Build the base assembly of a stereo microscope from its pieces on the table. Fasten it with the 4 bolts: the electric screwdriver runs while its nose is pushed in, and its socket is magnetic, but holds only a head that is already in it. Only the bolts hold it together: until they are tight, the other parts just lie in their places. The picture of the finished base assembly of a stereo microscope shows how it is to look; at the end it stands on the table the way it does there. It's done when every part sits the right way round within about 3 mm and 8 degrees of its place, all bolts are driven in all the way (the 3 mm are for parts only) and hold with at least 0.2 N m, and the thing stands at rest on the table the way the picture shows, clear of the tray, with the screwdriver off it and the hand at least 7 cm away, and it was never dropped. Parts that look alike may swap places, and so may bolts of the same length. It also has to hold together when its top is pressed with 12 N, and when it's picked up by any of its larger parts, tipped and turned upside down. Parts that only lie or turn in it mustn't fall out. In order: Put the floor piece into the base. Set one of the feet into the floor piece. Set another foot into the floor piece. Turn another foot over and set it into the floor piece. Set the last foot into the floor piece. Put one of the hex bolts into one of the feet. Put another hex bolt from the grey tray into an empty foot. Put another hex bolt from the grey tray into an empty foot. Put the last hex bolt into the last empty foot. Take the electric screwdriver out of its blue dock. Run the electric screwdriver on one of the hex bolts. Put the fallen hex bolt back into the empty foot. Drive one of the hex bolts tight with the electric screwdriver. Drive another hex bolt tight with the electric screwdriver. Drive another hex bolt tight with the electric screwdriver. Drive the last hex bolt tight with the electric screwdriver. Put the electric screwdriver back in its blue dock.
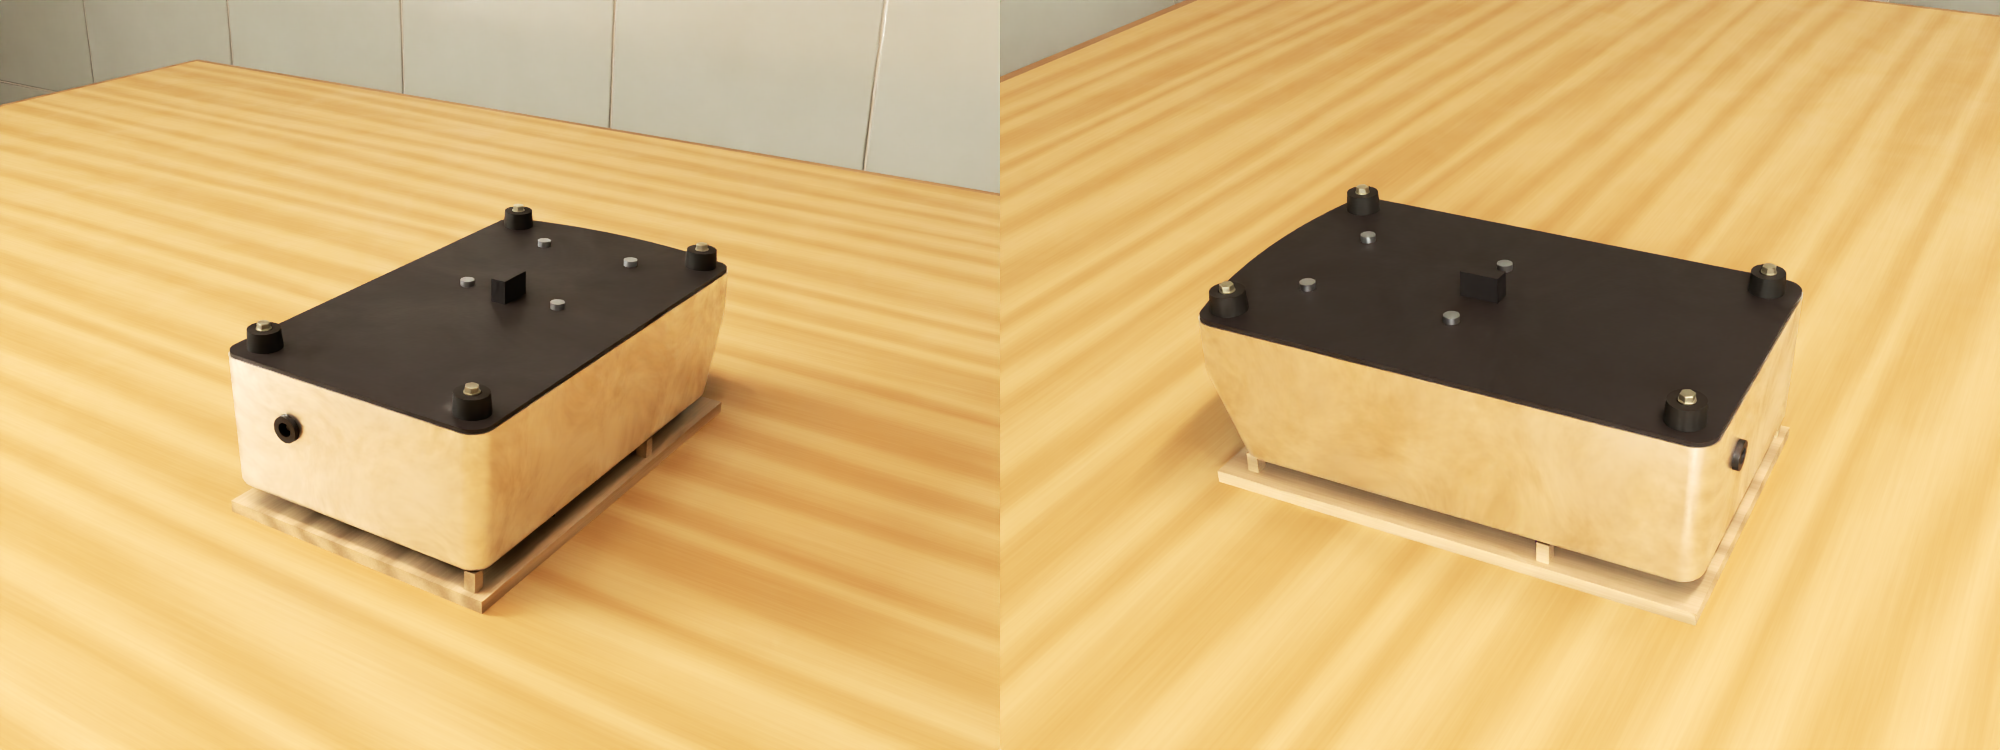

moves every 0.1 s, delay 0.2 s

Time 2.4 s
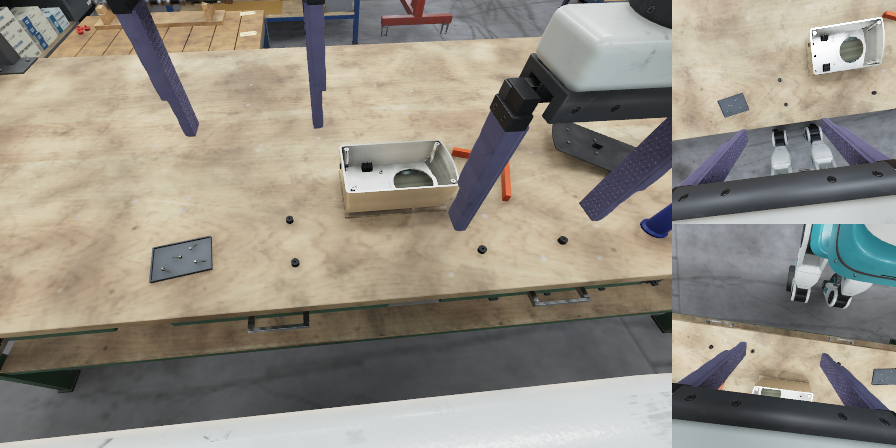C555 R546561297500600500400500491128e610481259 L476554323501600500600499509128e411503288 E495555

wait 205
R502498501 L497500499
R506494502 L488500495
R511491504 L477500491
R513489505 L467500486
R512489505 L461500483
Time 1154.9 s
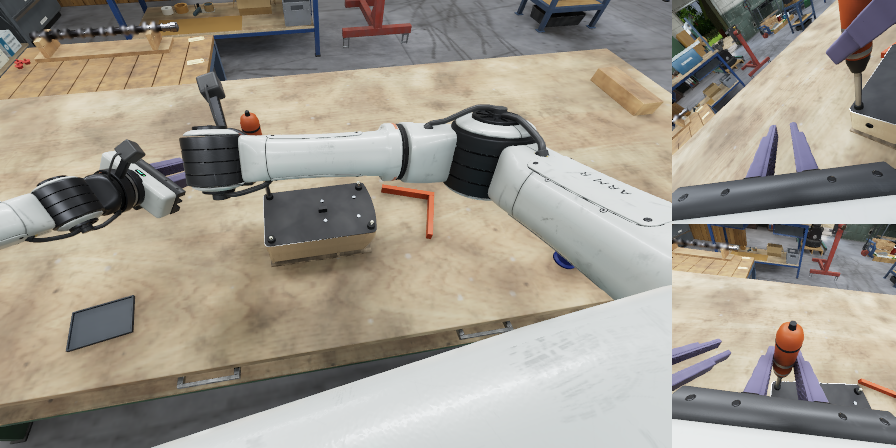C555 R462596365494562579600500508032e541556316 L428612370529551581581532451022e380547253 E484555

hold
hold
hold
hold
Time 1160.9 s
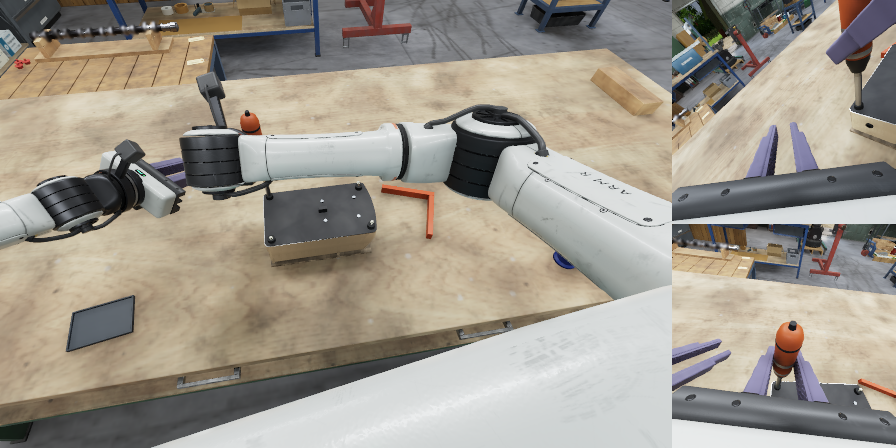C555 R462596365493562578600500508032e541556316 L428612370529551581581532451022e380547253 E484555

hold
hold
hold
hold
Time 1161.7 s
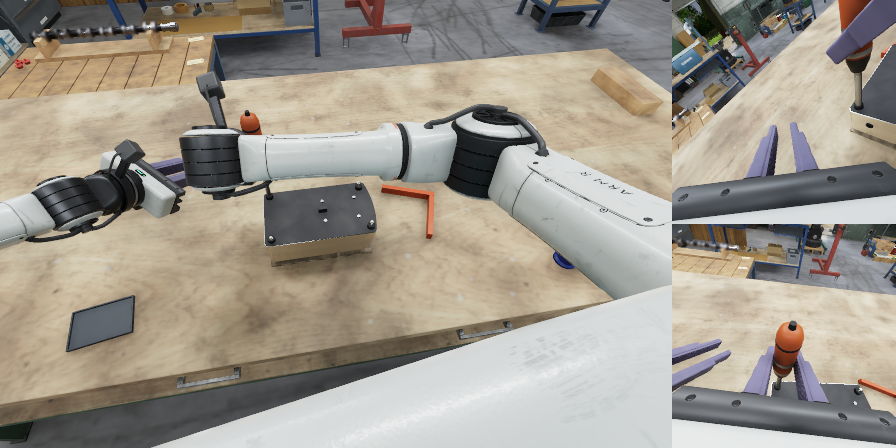C555 R462595365493562578600500508032e541556316 L428612370529551581581532451022e380547253 E484555

R501485499e500478506
R501480499e499475506
R504482501500499500500e505476506
R513485503500497500500e518479507
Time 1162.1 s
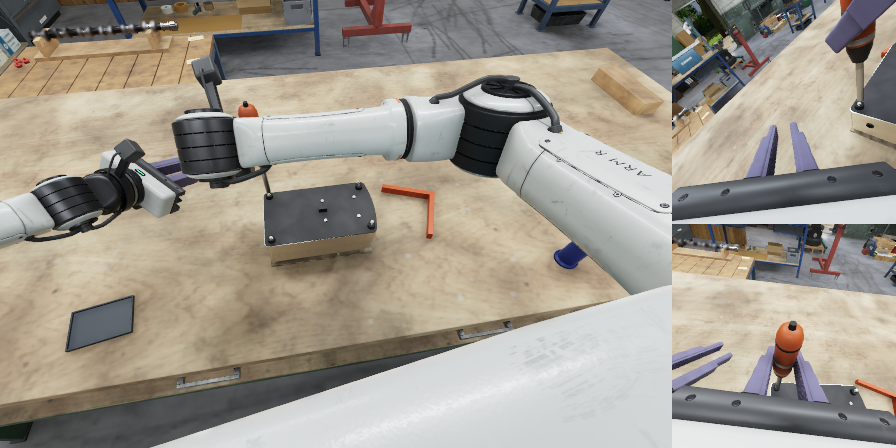C555 R462591364494563578600500508032e542549318 L428612370529551581581532450022e380547252 E484555

R524489504499495500500
R535494505499492500500
R541497506499490500500
R544498506499490500500
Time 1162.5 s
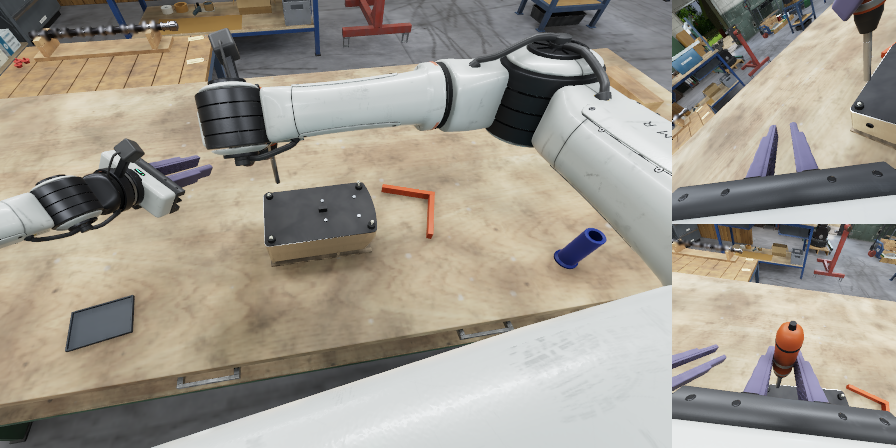C555 R470585366489563577599500514032e550541321 L428612370529551581581532450022e380547253 E484555

R544497506499490500500
R544497506500490499500e560492486
R543497507501490500500
R540497506501491500500
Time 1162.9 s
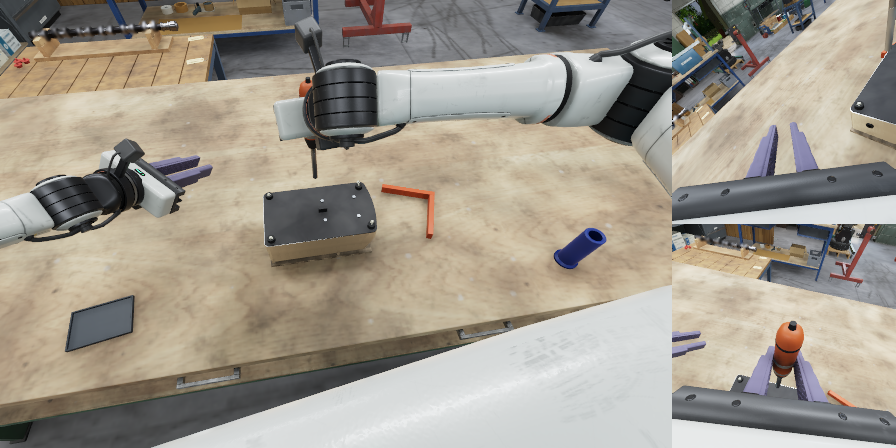C555 R489584368477564573595501530032e577540319 L428612370529551581581532450022e380547253 E484555

R535498505501492500500
R528500504501494500500
R521503503500496500500
R511505502500498500500
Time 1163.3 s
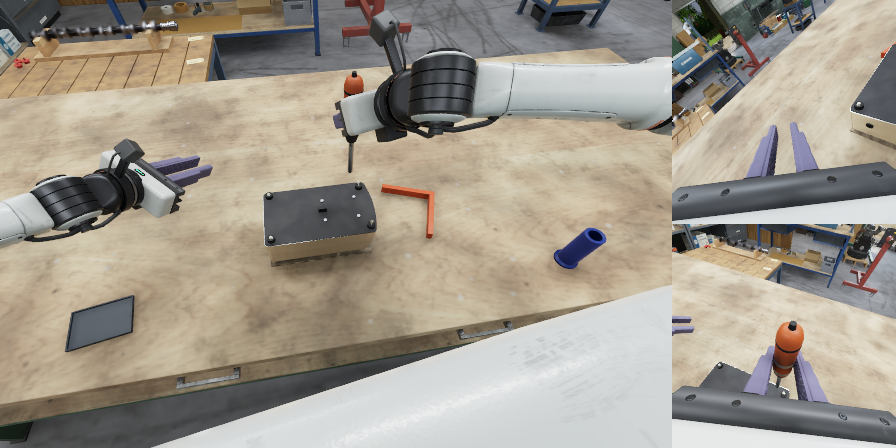C555 R506583371467563571591500542032e600537310 L428612370529551581581532450022e380547253 E484555

R504506502
R502504501
hold
R500500499500499500500
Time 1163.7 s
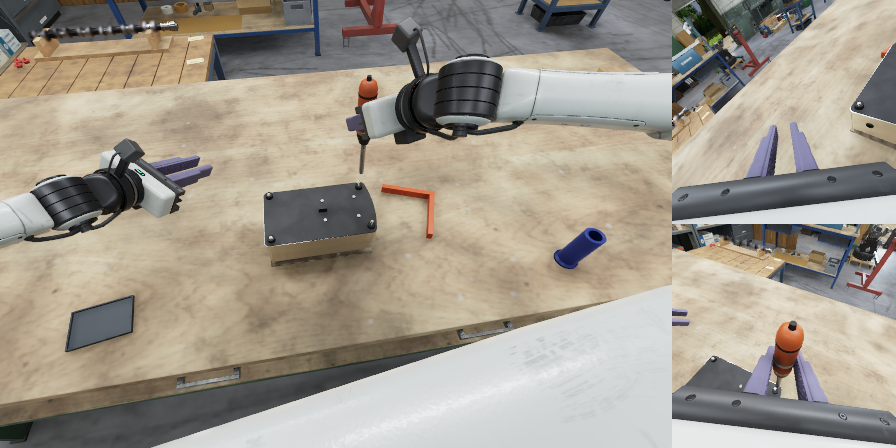C555 R510586372465563570589500545032e606538305 L428612370529551581581532450022e380547253 E484555

hold
R500499500
hold
hold
hold
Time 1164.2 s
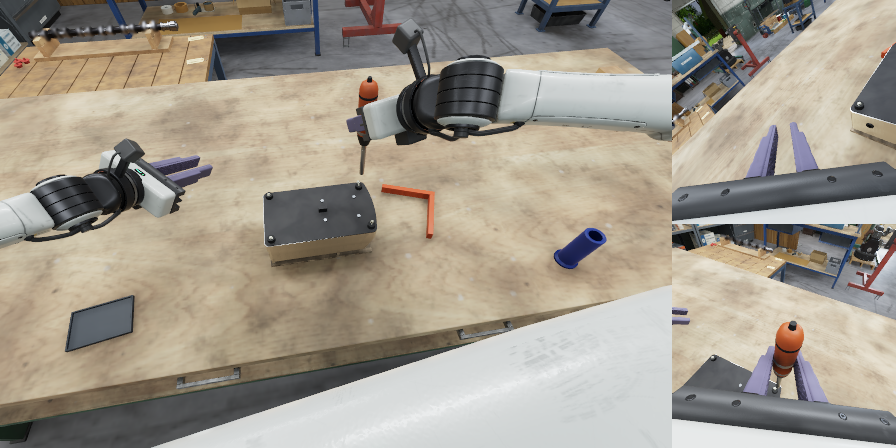C555 R510586372464563569589500546032e607538305 L428612370529551581581532450022e380547253 E484555

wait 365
R500499499500501500500
R502498492500504500500
R504498482500507500500
R506498471499511500500
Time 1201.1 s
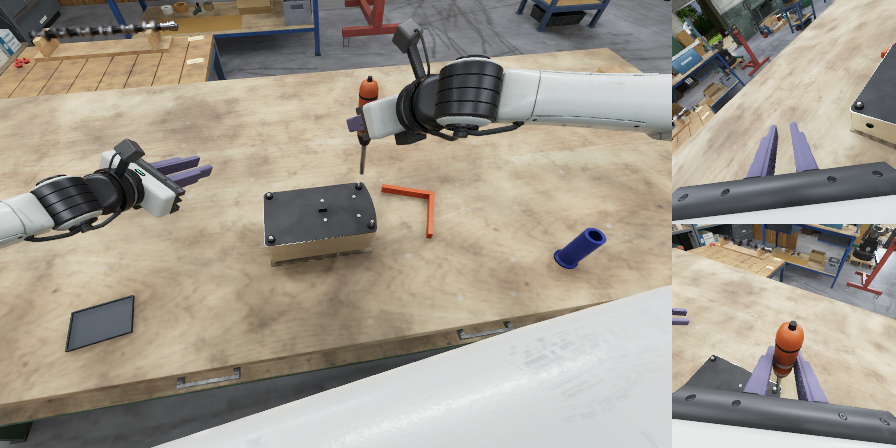C555 R510586371465563570590500544032e607538305 L428612370529551581581532450022e380547253 E484555

R508497464499515499500
R509496462500516499500
R508497463501516500500
R507499468501514500500
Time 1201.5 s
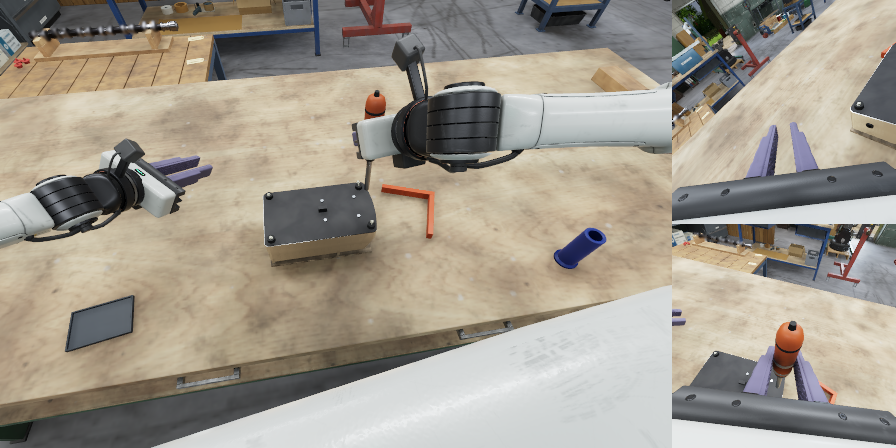C555 R513585358479563574596500528032e604540307 L428612370529551581581532450022e380547253 E484555

R506501475501511500500e479505511
R504503485501506500500
R502505493500503500500
R501505497
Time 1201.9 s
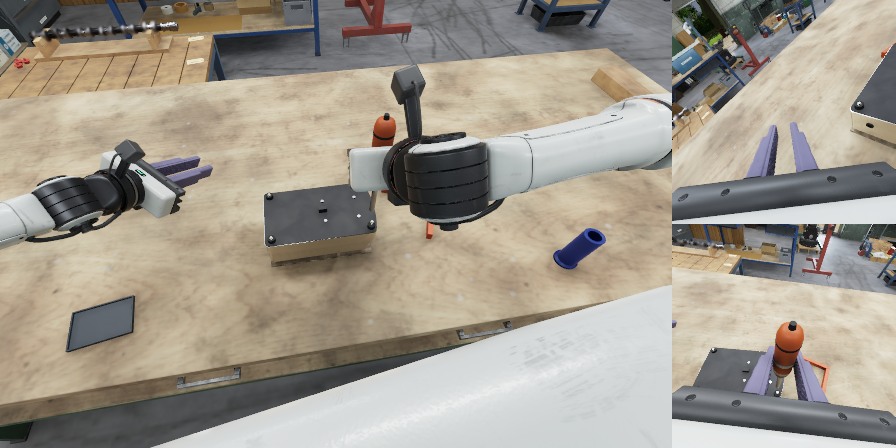C555 R516585346492562578600500510032e595543312 L428612370529551581581532450022e380547253 E484555

R500502499
R500500499
hold
hold
hold
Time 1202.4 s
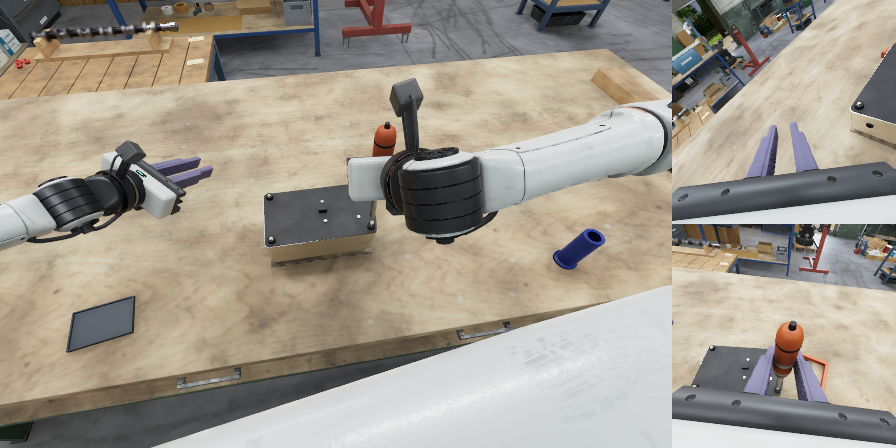C555 R516587345494562578600500508032e593545313 L428613370529551581581532450022e380547253 E484555

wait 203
R501499500
R502499501
R501499502
hold
hold
hold
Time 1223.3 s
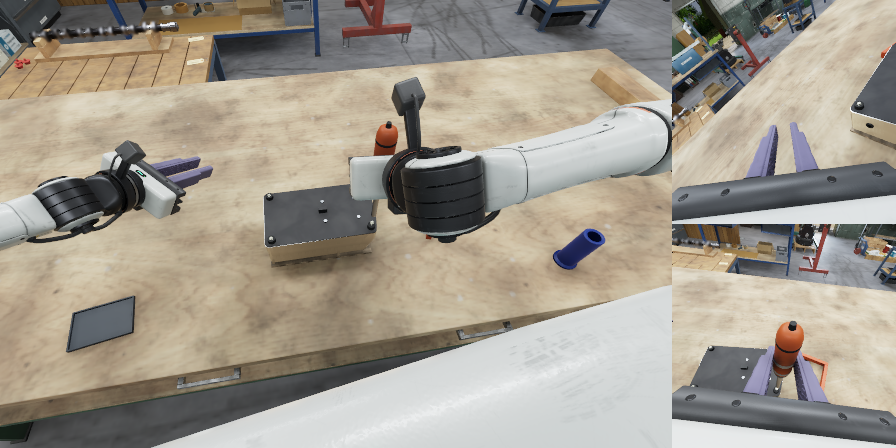C555 R517587345494562578600500508032e594545312 L428613370529551581581532450022e380547253 E484555

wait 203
R500500499
R500501500
R500502500
R501503500
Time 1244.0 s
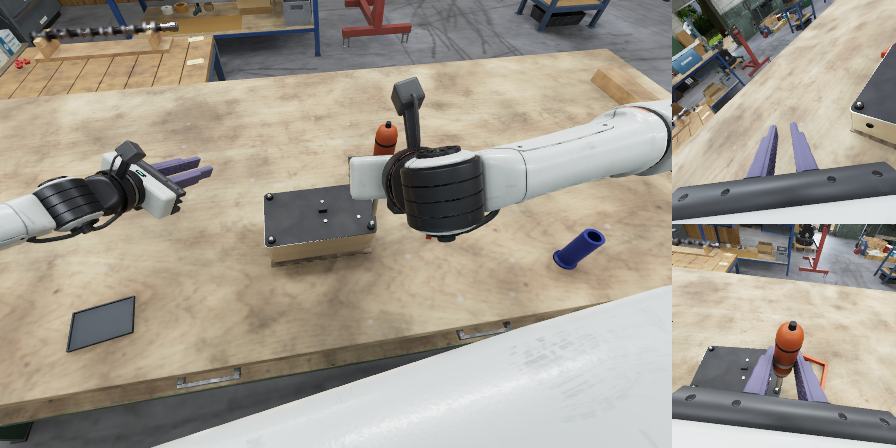C555 R517587345494562578600500508032e594545312 L428613370529551581581532450022e380547253 E484555

R501504500
R500505500
R500505500
R500504500
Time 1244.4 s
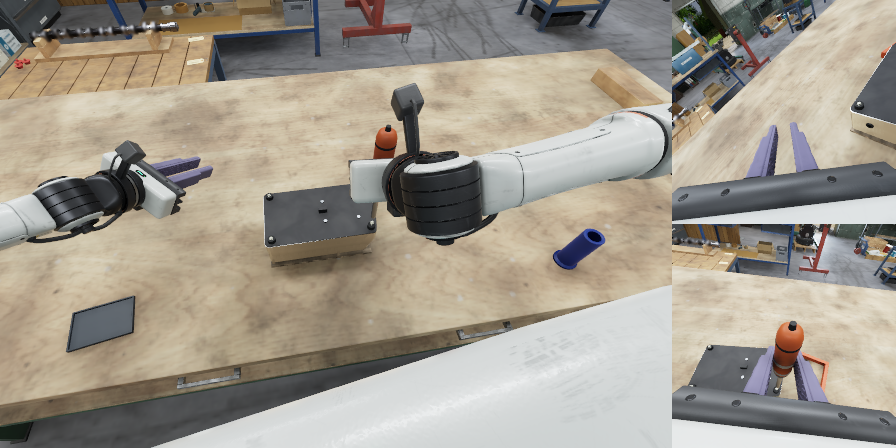C555 R517589345494562578600500508032e594545312 L428613370529551581581532450022e380547253 E484555

R500504499
R500504499
R500504500
R500503500
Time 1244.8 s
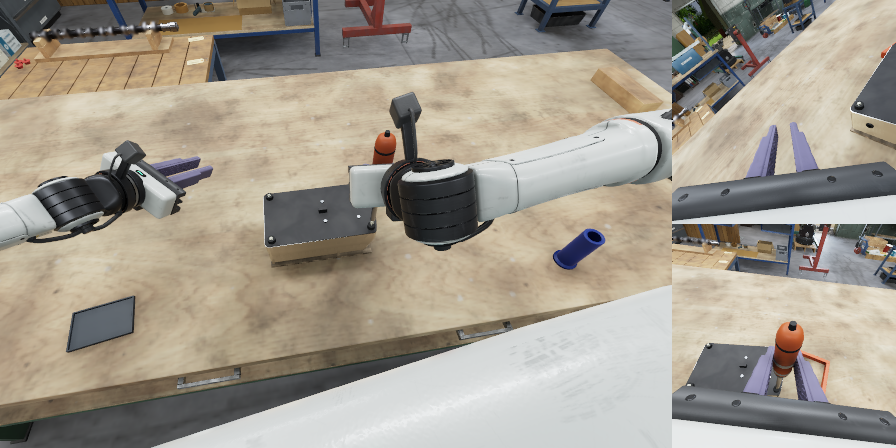C555 R517591345494562578600500508032e594547312 L428613370529551581581532450022e380547253 E484555

hold
R500501499
hold
R500501500
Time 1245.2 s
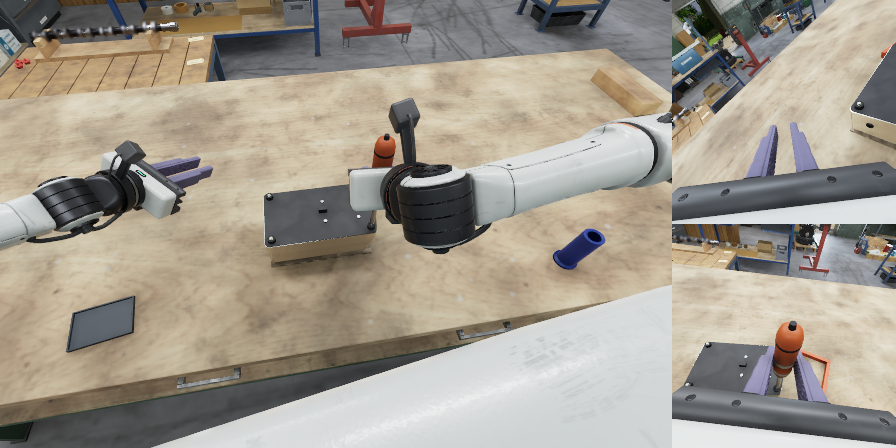C555 R517592345494562578600500508032e594547311 L428613370529551581581532450022e380547253 E484555

hold
R500501500
R500502500
R500499500
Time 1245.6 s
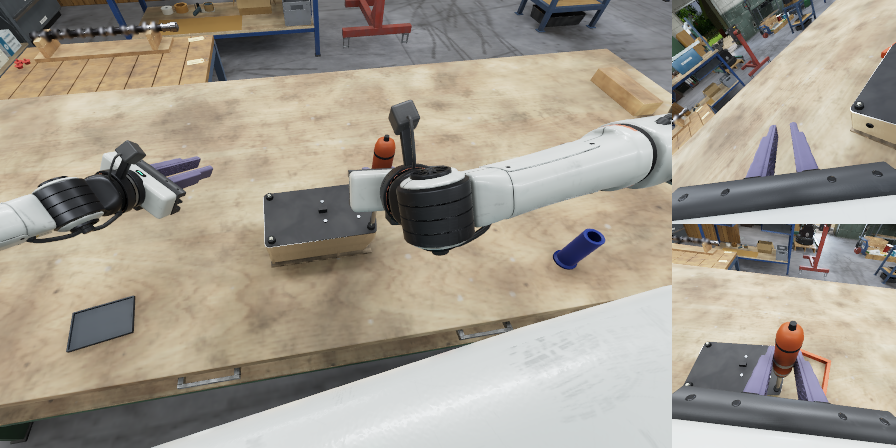C555 R517593345493562578600500508032e594548311 L428613370529551581581532450022e380547253 E484555

hold
hold
hold
hold
